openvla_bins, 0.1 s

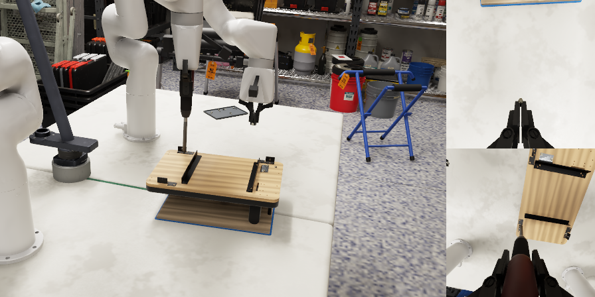R -90 -159 1156, -4 91 42, 0 42 -91, 34. L 96 -97 1435, -11 98 17, -97 -14 18, 2. Camera 610, 5 -91 -40

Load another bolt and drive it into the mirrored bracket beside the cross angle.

128 128 128 128 128 128 0 128 128 128 128 128 128 0
